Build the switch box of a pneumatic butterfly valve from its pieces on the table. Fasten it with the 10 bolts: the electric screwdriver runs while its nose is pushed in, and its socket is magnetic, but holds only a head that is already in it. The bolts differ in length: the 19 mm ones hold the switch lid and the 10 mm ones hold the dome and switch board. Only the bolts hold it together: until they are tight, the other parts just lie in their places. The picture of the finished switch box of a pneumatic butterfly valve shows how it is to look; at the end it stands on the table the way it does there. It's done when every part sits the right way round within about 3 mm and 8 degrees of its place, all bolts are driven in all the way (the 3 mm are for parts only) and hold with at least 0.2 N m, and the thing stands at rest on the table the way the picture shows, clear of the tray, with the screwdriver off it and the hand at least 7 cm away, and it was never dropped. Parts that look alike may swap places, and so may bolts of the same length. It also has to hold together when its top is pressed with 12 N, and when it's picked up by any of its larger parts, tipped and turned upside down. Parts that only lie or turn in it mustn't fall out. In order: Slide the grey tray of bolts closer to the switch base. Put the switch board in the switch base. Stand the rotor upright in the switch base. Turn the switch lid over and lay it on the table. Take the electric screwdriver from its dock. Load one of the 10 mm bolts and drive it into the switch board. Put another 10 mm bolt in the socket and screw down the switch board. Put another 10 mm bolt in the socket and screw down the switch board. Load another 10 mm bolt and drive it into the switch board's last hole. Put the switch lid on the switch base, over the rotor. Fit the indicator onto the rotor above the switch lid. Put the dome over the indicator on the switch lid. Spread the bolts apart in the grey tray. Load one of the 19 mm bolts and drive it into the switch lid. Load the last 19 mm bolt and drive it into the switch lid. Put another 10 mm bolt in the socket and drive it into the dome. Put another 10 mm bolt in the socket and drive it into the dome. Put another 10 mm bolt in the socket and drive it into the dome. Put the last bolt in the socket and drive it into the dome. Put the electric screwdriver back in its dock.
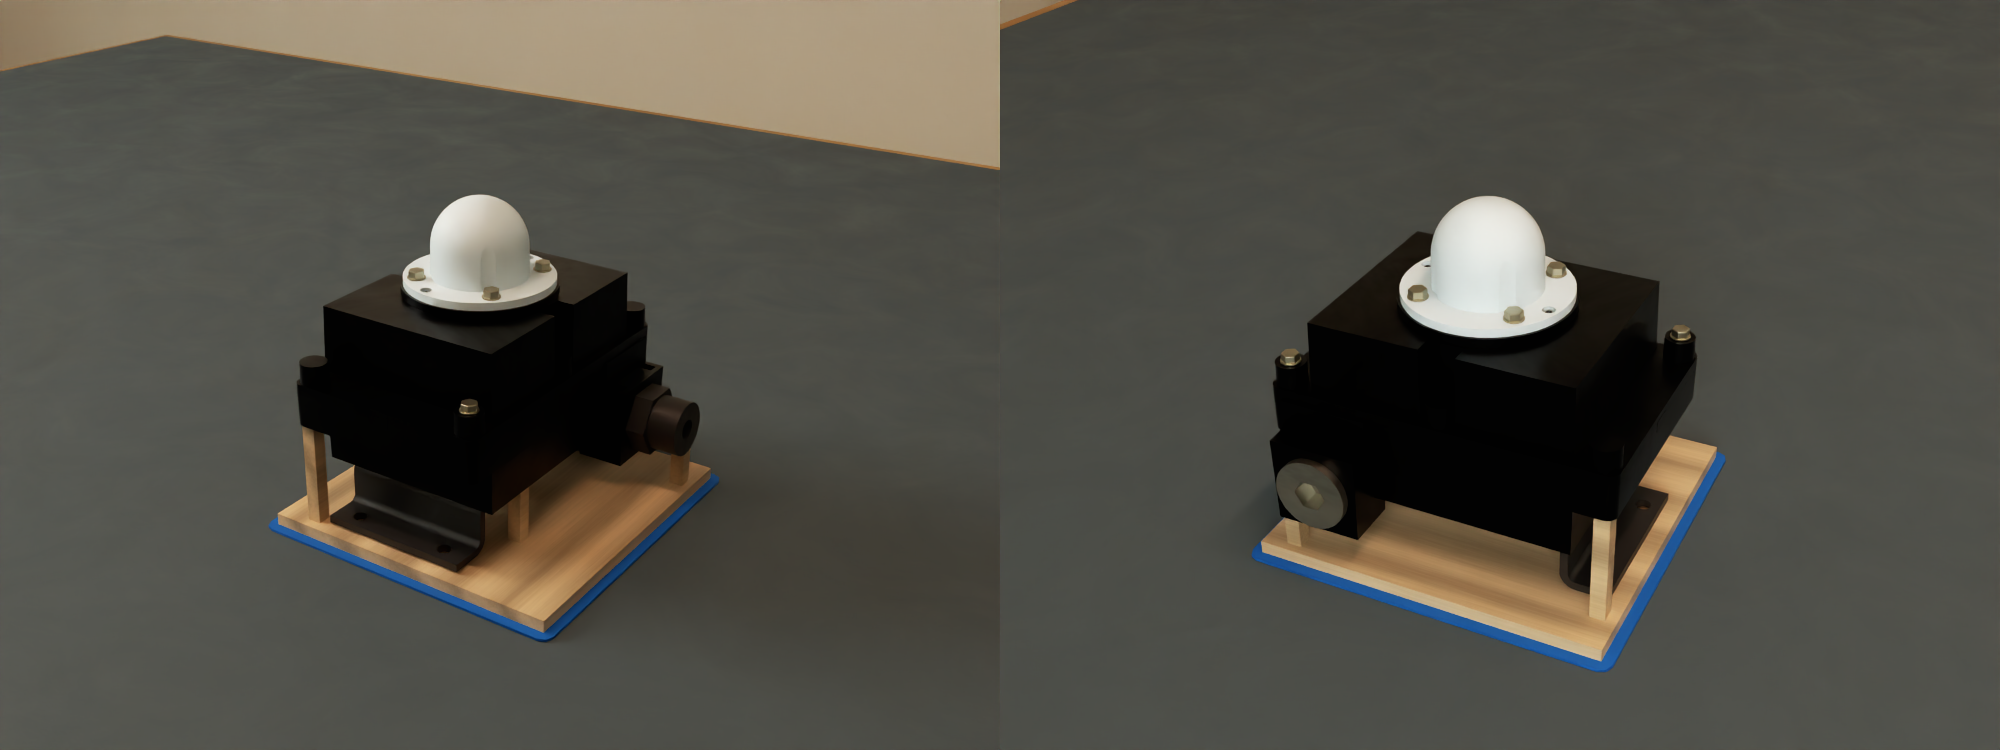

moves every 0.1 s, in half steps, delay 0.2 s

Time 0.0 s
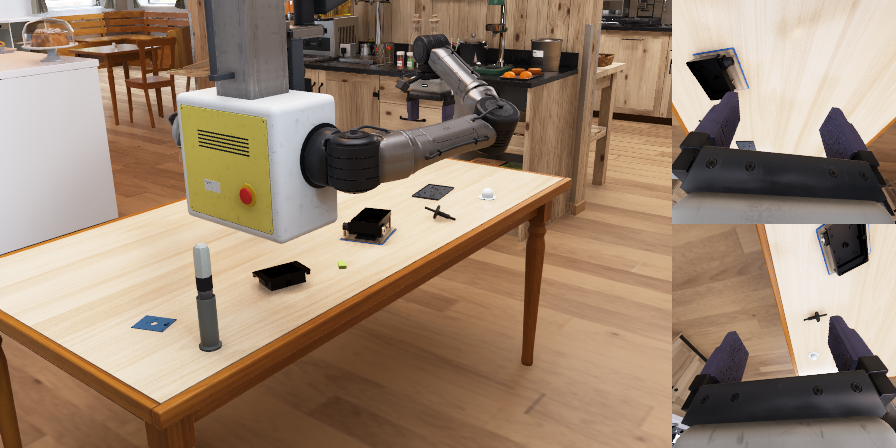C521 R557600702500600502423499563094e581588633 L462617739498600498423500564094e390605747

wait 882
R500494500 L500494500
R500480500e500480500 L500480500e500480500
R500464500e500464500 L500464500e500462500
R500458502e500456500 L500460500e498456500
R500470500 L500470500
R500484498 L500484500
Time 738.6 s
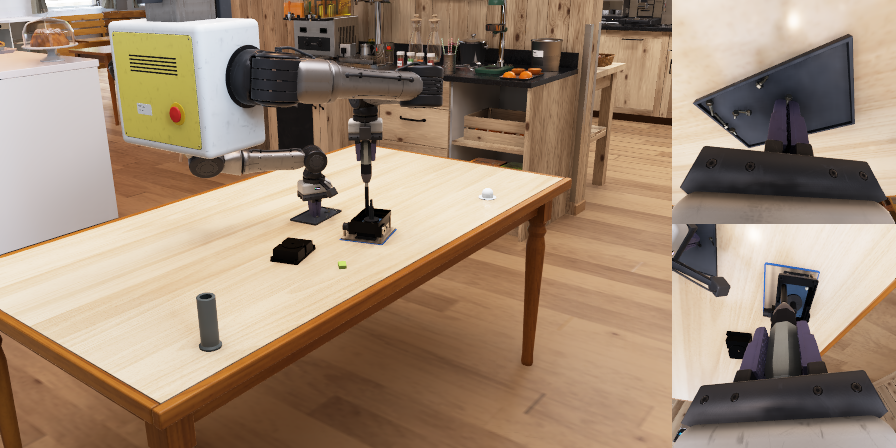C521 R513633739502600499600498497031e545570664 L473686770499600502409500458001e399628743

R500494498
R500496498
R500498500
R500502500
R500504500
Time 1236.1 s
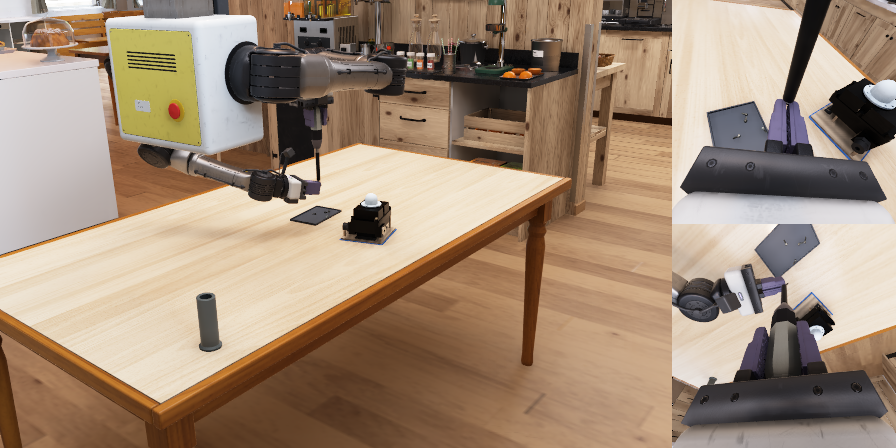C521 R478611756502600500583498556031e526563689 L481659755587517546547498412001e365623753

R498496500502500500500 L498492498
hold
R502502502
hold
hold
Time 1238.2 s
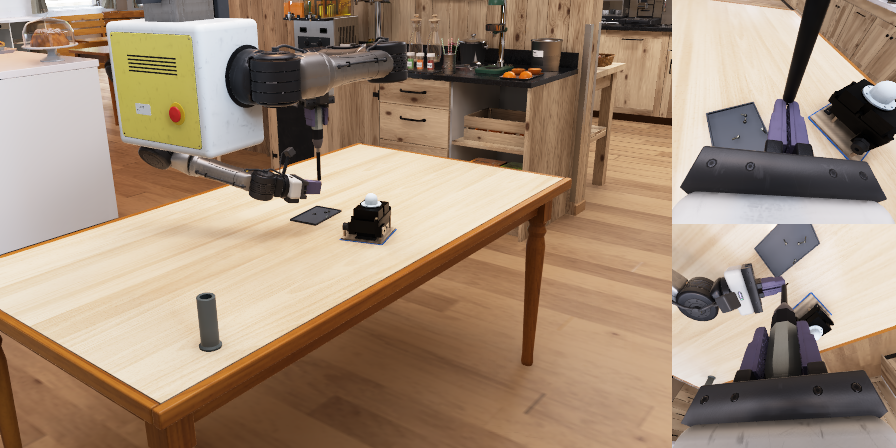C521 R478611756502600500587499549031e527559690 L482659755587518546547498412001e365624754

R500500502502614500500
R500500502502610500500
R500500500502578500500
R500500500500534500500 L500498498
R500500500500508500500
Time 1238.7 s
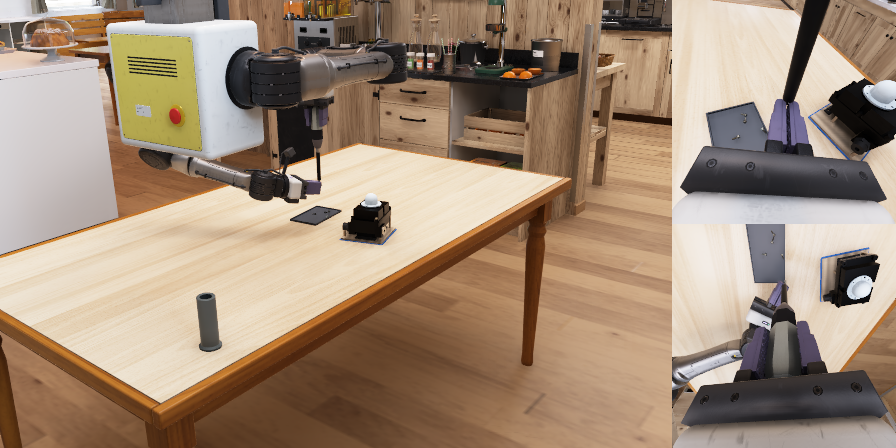C521 R479611758502600499590498457031e526559690 L482659755587518546547498412001e365624754

hold
R500500502502500500500
hold
hold
L500498500
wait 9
L500502500
L502508502502500498500
L502514504504500490500
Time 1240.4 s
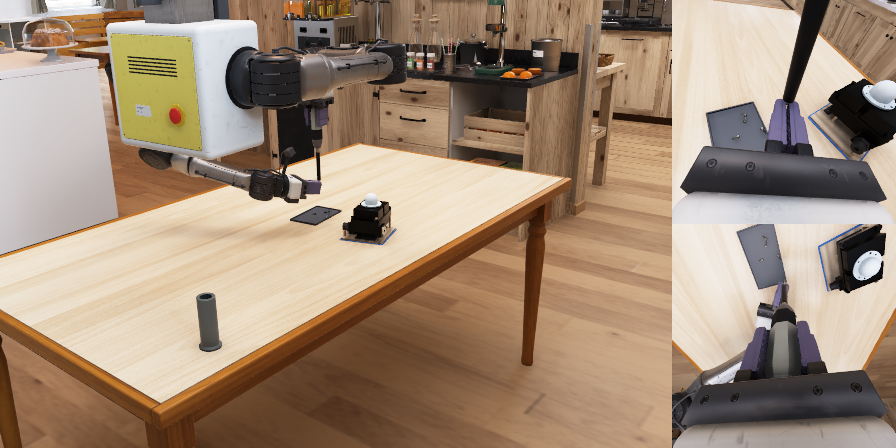C521 R479611758501600498583498444031e526560690 L482659754587518546547498412001e365624754

L504518504511500480500
L502520504513500476500
L502518502511500478500
L500512502506500486500
hold
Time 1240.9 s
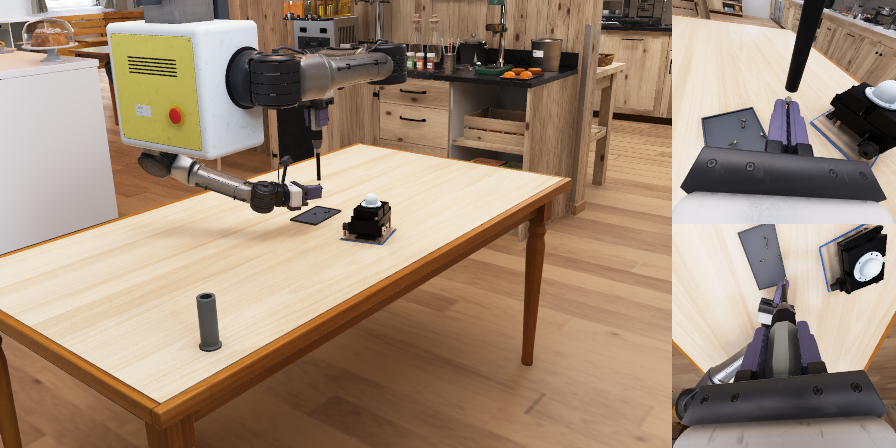C521 R479611758501600499583498444031e526560690 L482662755589503546546498411001e365629749

hold
hold
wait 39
L500496500
L500488498500500502500
L500482498
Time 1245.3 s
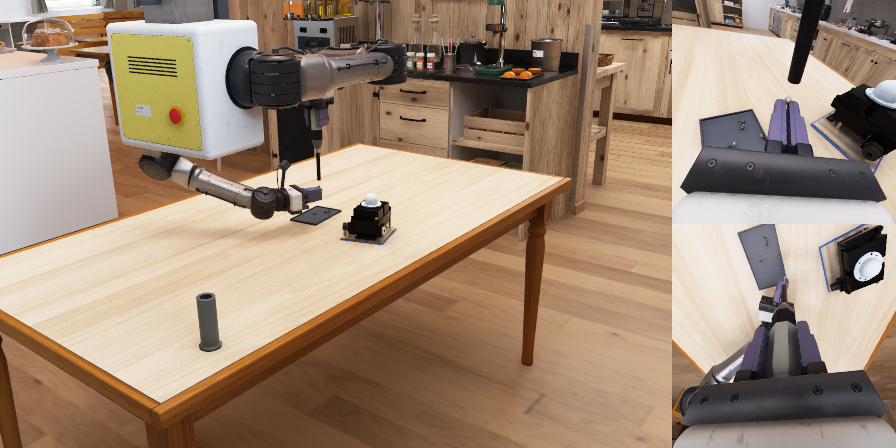C521 R479611758501600499583498444031e526560690 L482663755589498546546498411001e366631748

L500478500
L500480500
L500486502
L500492502
L504494502
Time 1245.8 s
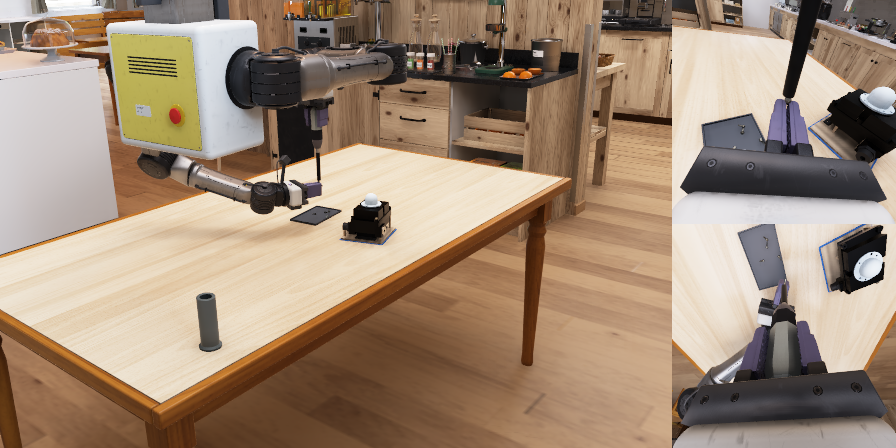C521 R479611758501600499583498444031e526560690 L482659755589499547547498411001e364629749

hold
L506498500
R500502500 L504498500498500502500
L500498500494500512500
L496498500489500520500
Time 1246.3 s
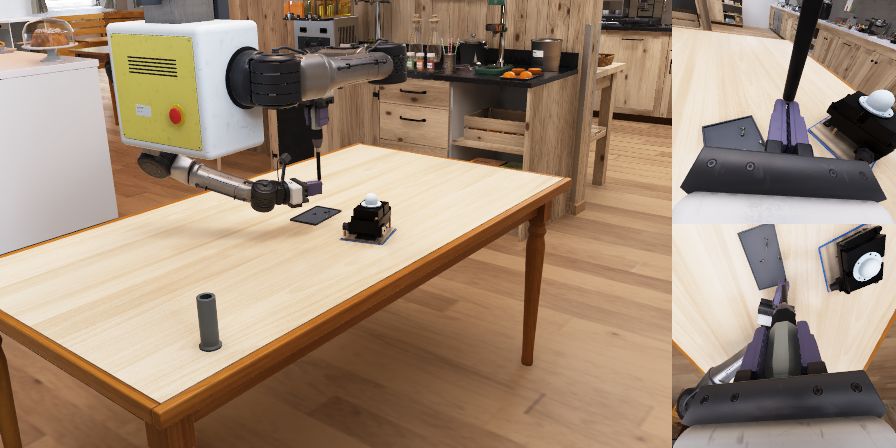C521 R479611758502600499583498444031e526560690 L483658755589499547547498412001e365629749

L492498498487500524500
L494498498489500520500
L496498498
hold
hold
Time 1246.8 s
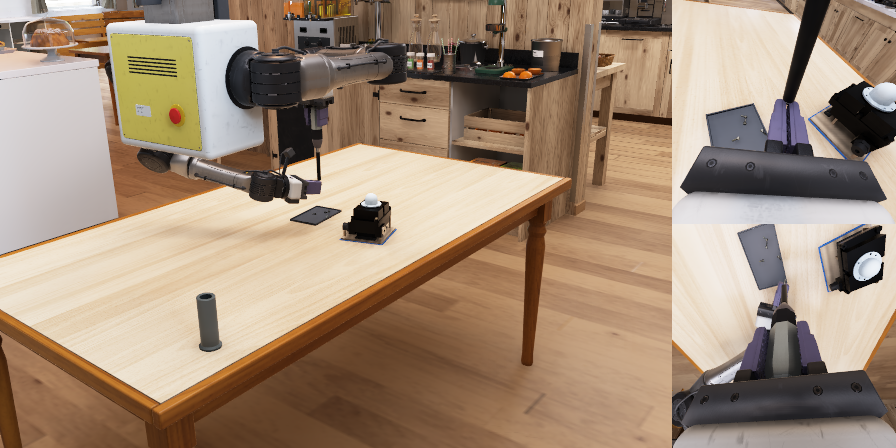C521 R479611758502600499583498444031e526560690 L482659755587517546547498412001e364626753

L500498498
hold
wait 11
L500500500
R500500500502484500500e500494500
R500500500500442500500 Le502494500
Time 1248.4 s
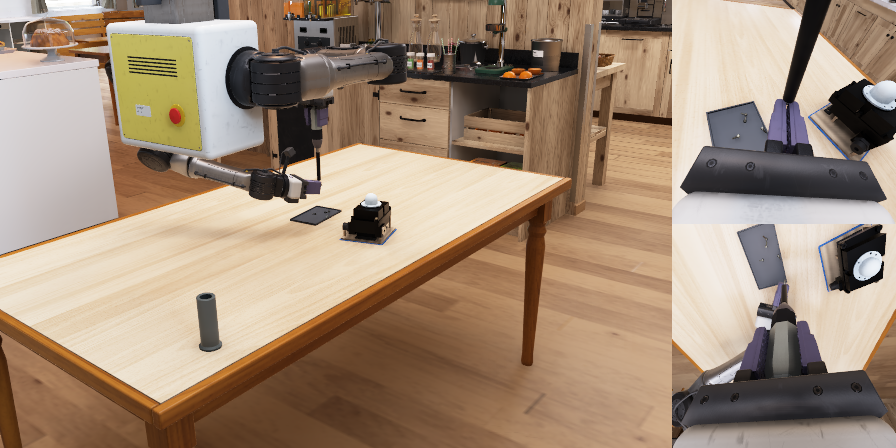C521 R479611758501600498583498444031e526560690 L482659755587518546547498412001e364625753

R500500502500406500500e502496498
R500504502500390500500
R500496500502386502500e504496498
R502498500502386502500 Le500494498
R502500500502404500500
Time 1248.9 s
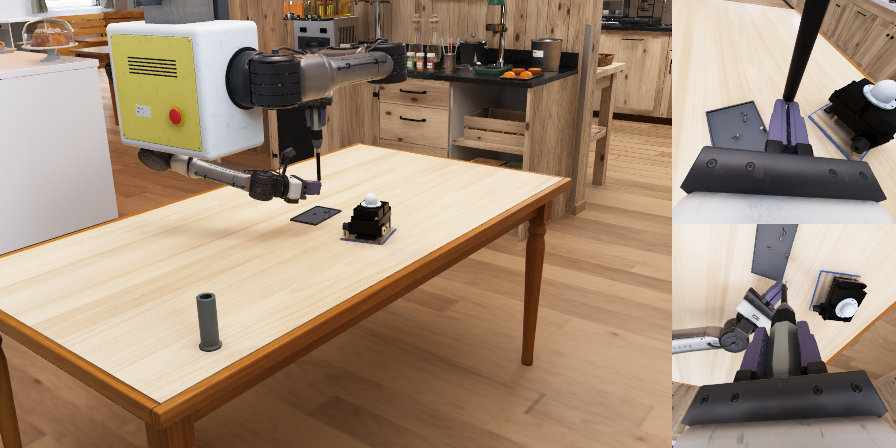C521 R478611757502600499599498516031e527559690 L481659755587518546547498412001e364625754

R500500500502444498500 L502498500
L500500500
R500500502500498500500
L500494502
hold
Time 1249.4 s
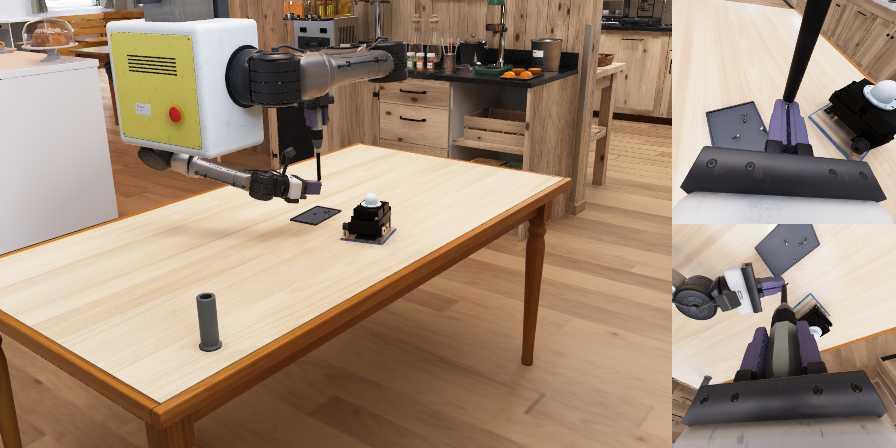C521 R478611756502600500582498557031e527558689 L482659754587518546547498412001e364625753

hold
hold
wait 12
R500502500502524500500 L500498498
R500502500502566500500
R502502500500600500500
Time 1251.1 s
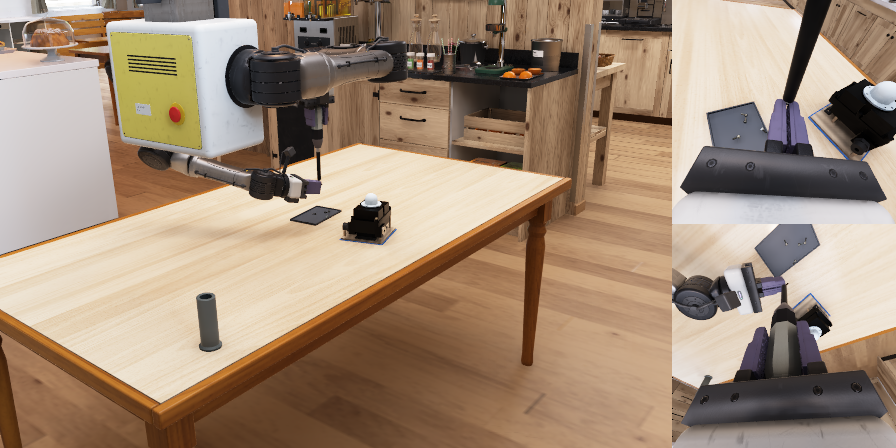C521 R478611756502600500582499557031e527558690 L482658755587518546547498412001e364624753

R502502502502612500500e500500500 L500498500
R500502502502614498500
R500502500500614498500
R500502500500592500500e500502500
R500502500502548500500
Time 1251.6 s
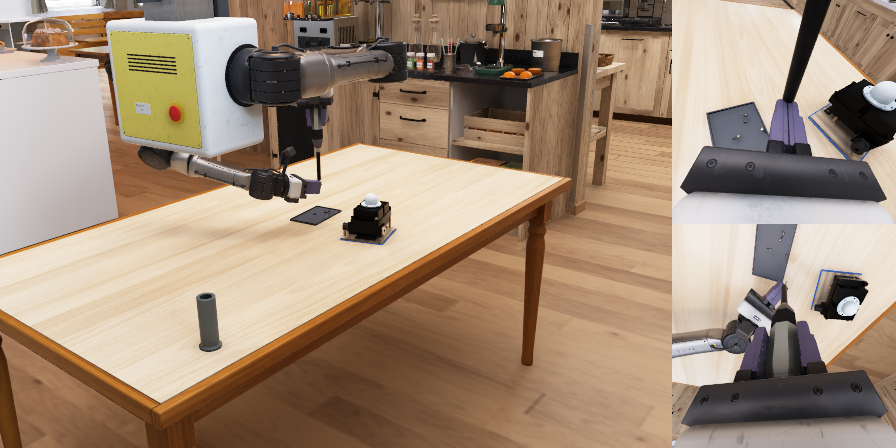C521 R479611758502600499596498472031e526559690 L482658755587518546547498412000e364624753

R500502500500514500500 L502496502
L502494500
hold
hold
hold
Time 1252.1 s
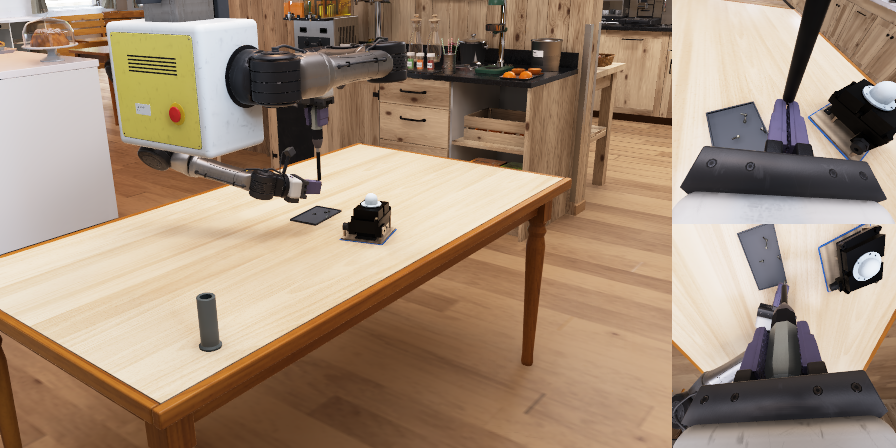C521 R479611758502600499582498443031e526559690 L482658755587518546547498412001e364625753

L502496502
hold
hold
L500496500
R498502500
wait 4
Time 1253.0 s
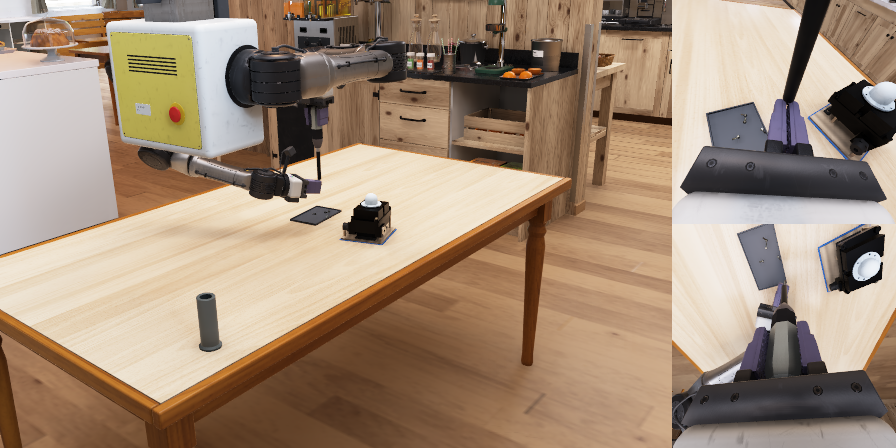C521 R479611758502600499582498443031e526558690 L482658755587518546547498412001e364624753

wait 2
L500498500
L500500500
R500504500500482502500
R500504500500442502500 L500500498
R500502500500406502500e502500498
R498502500500388500500
R500502500502384500500
R500502500502384502500
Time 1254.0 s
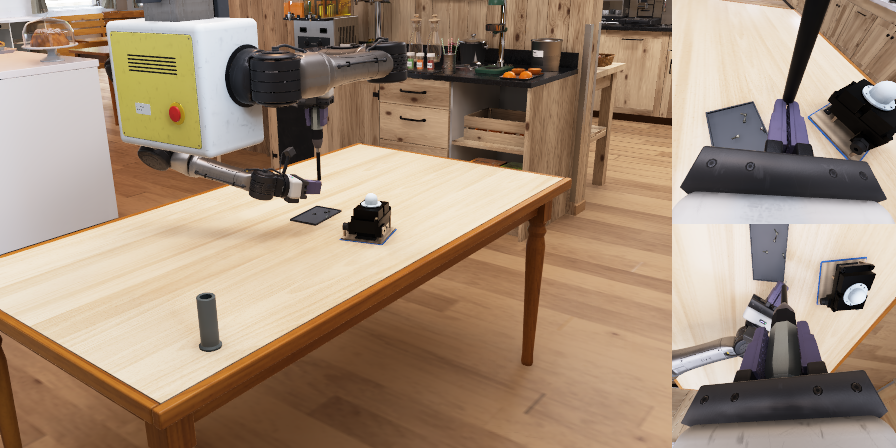C521 R479611757502600499599498485031e526559690 L482658754587518546547498412001e364625753

R500502500502402502500e504498498
R500500500500444500500 L500496502
R500500500 L500494502
R500498500500498500500
hold
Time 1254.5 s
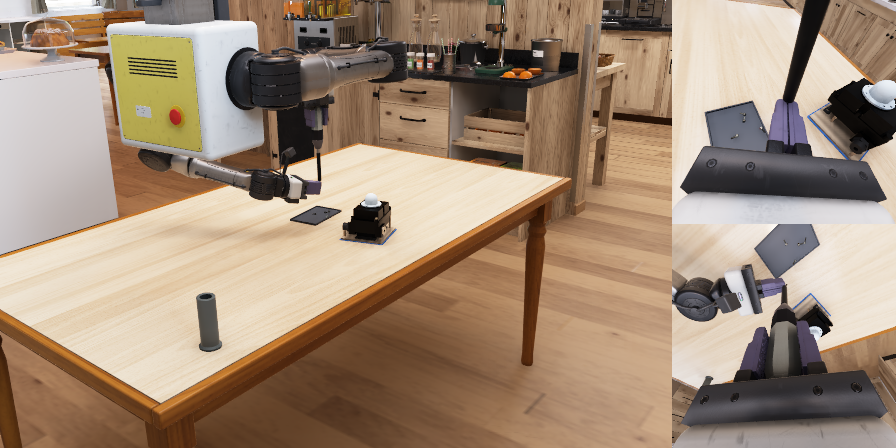C521 R478611756501600501582498557031e527558689 L482658754587518546547498412001e364625754

hold
L500496500
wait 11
L500498500
L500500500
R500504500500516500500
R500504500500558500500 L500500500
R500502500500596500500
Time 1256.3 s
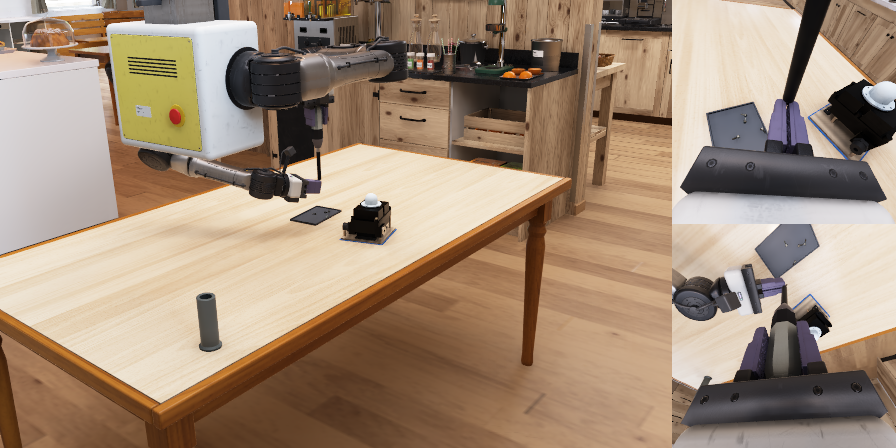C521 R478611756502600501582498557031e527558689 L482658754587518546547498412001e364625754

R500502500498612500500e496498504
R500500500498614502500
R500498500498614502500 L500500500
R500500500500596502500e498500502
R498498500498554502500 L500498502
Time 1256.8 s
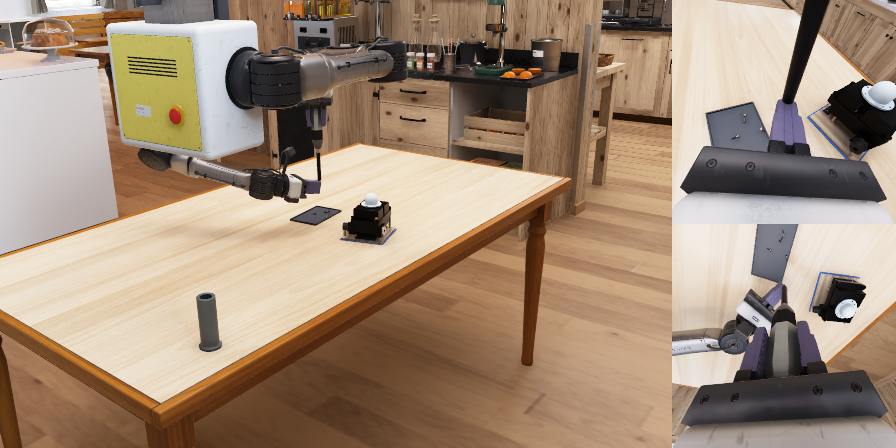C521 R478611757502600500599498485031e527558690 L482658754587518546547498412000e364625754

R498498500498520502500
R498500500 L502498502
hold
hold
hold
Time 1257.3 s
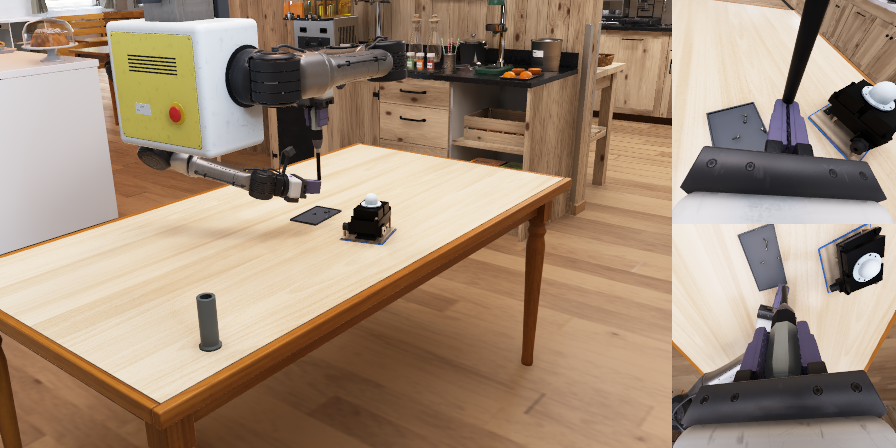C521 R479611758502600499582498443031e526558690 L482658754587518546547498412001e364625753

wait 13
L502504502
L502510502502500496500
L502516502508500486500
L500522502511500480500
L500526500511500478500
L502518502509500482500
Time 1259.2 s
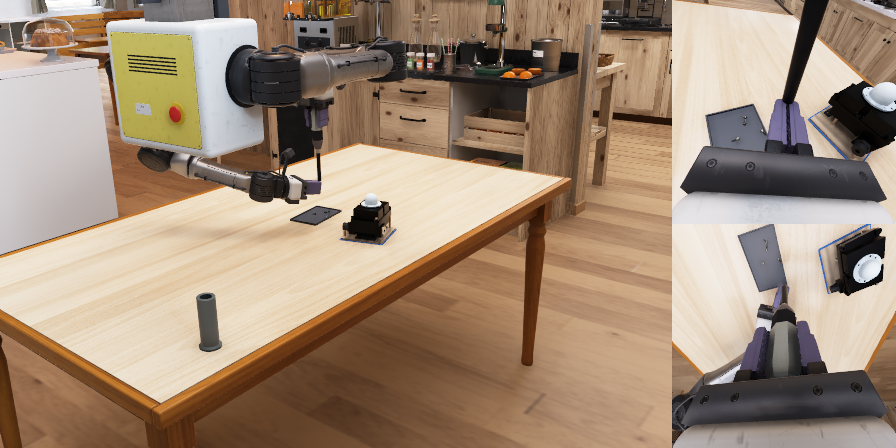C521 R479612758502600500582498443031e526559690 L482659755588510546547498412001e364628750

L502510500506500490500
hold
hold
hold
hold
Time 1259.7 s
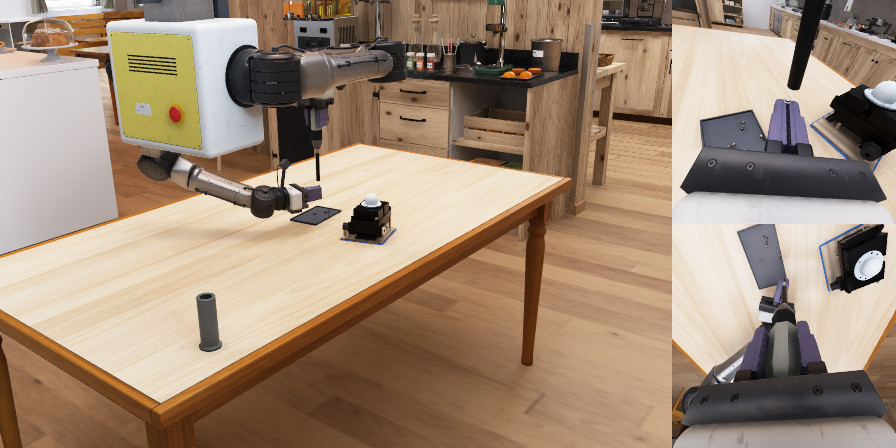C521 R479611758501600498582498443031e526558690 L482663755588499547547498412001e365631746

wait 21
L498494498
L498488496
L498484496
L500486498
L500486502
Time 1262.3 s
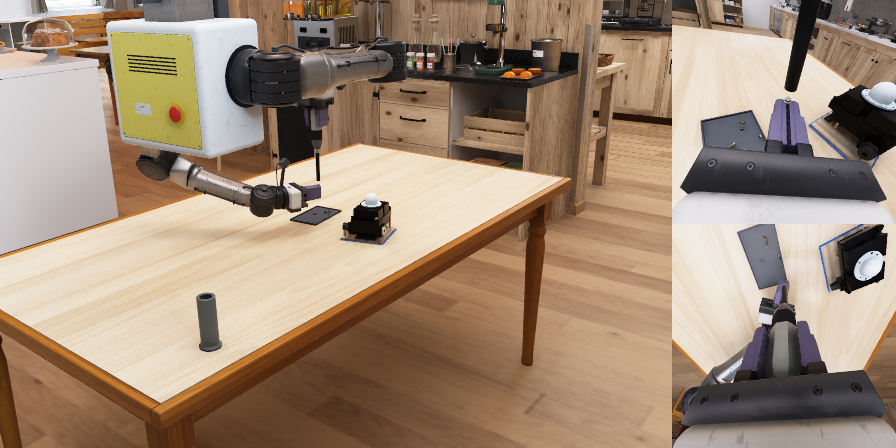C521 R479611758501600498582498443031e526558690 L482661754588499547547498412001e364630747

L502490502
L502494502
L504498502
L506498502
L506498502
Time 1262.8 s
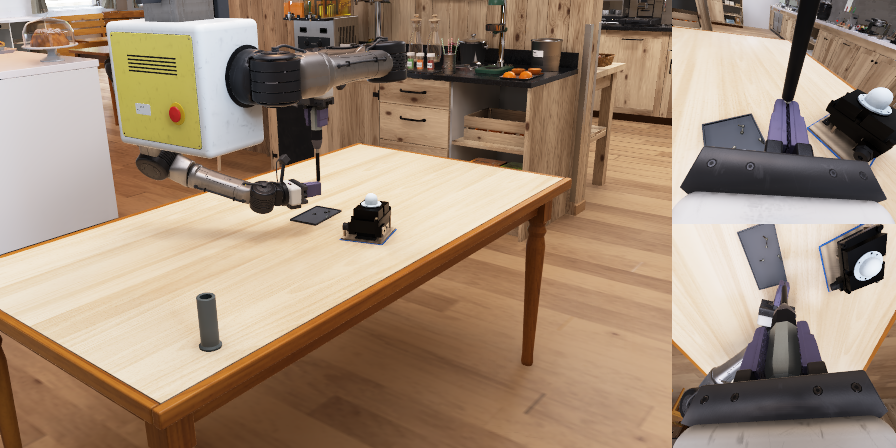C521 R479611758501600498582498443031e526558690 L482659754588499547547498412001e364630747

L502498502494500508500
L498500500489500518500
L494498498487500524500
L494498496489500522500
L496498496494500514500
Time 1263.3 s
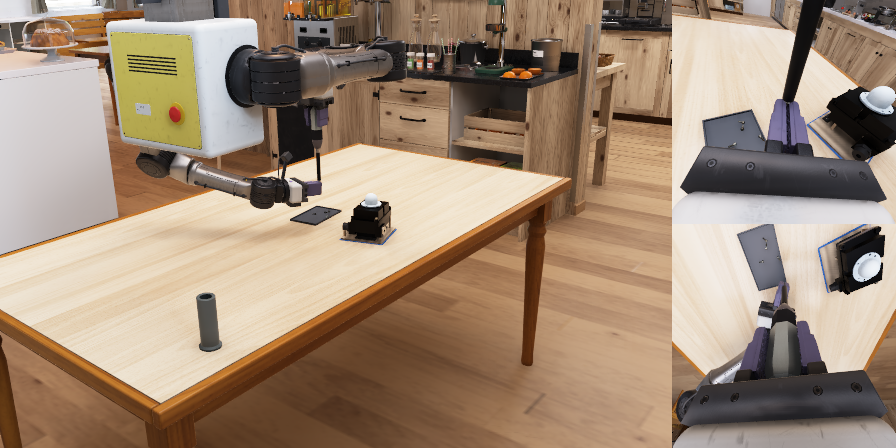C521 R479611758502600499583498444031e526558690 L482659754588508547547497412001e364629748

L496500498
L498500500
hold
hold
hold
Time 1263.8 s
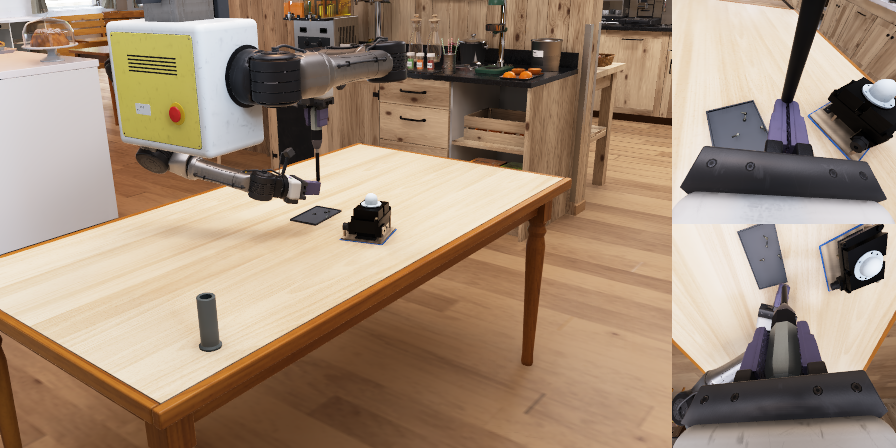C521 R479611758501600499582498443031e526558690 L481659754587518546547498412001e363626751

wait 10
L500500500
L500504500
L500508500502500496500
L502514502506500488500
L502518502511500480500
L502518502511500476500
